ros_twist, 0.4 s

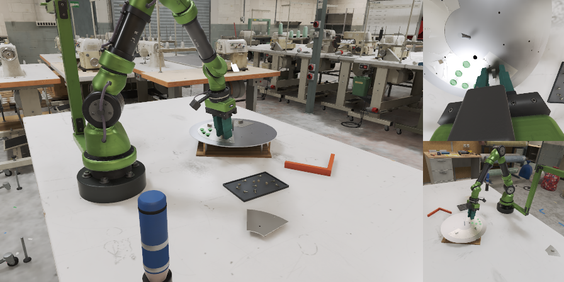R 381 41 68, 20 4 -98, 18 -98 0, 26. Camera -172 -743 401, 51 79 -35, 84 -54 1

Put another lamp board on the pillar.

twist: {linear: {x: 0.000, y: 0.000, z: 0.012}, angular: {x: 0.00, y: 0.00, z: 0.00}}
gripper: {position: 0.028}
